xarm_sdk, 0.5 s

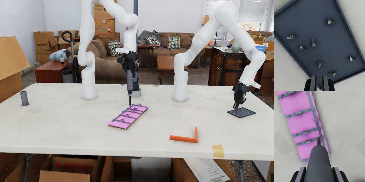R 298 -10 240, -1 0 -100, -63 -78 1, 38. L 286 644 53, 0 -22 -98, 100 0 0, 8. Camera 1581 91 585, -94 -4 -33, -5 100 0
right.set_servo_cartesian([298.4, -9.9, 240.1, 179.5, 0.4, -39.0])
right.set_gripper_position(378)
left.set_servo_cartesian([286.5, 644.2, 52.6, -180.0, 12.5, 90.0])
left.set_gripper_position(77)

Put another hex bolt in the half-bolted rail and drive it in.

right.set_servo_cartesian([298.5, -9.9, 241.4, 179.5, 0.4, -39.0])
right.set_gripper_position(280)
left.set_servo_cartesian([286.4, 644.1, 43.9, -180.1, 12.2, 89.8])
left.set_gripper_position(88)
